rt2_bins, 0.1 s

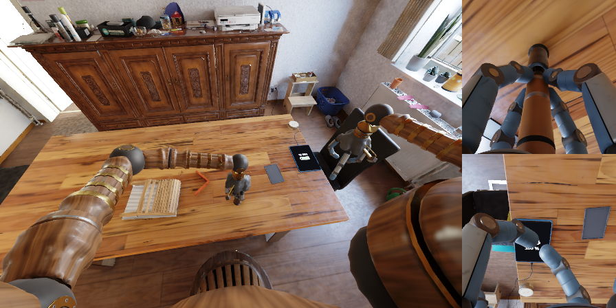R 518 -632 318, 0 -1 -100, 70 71 0, 9, tips 0 -15 163, 146 0 158, 0 14 163, -146 0 158. L 495 -107 133, -2 0 -100, -17 99 0, 23, tips 0 21 179, 23 0 179, 1 -22 179, -20 0 178. Base. Camera 111 -16 992, 61 -9 -79, -14 -99 0

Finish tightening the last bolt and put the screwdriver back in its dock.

0 128 128 128 128 128 128 242 128 128 128 128 128 128 128 128 128 128 128 128 128 128 127 128 128 128 244 128 128 128 128 128 128 128 128 128 128 128 128 128 128 128
